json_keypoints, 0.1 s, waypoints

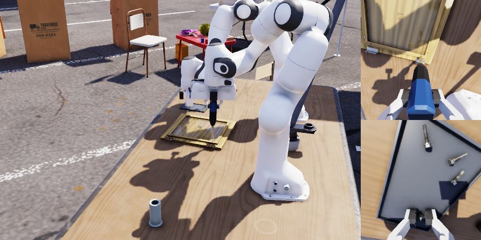R 569 -307 15, 1 0 -100, -33 94 0, 13. L 345 98 205, 0 -1 -100, -98 -18 0, 32. Camera 34 1705 901, 25 -87 -43, -96 -28 0
{"right": {"points": [567.9, -306.6, 135.2, 574.2, -322.3, 15.3, 563.2, -290.7, 15.2]}, "left": {"points": [344.8, 99.1, 325.2, 319.4, 93.1, 205.1, 370.9, 102.5, 205.2]}}

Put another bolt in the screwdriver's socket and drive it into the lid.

{"right": {"points": [575.7, -302.5, 160.3, 581.3, -316.3, 40.3, 571.7, -288.5, 40.3]}, "left": {"points": [389.0, 53.2, 385.7, 378.4, 50.9, 265.8, 398.1, 54.4, 265.7]}}
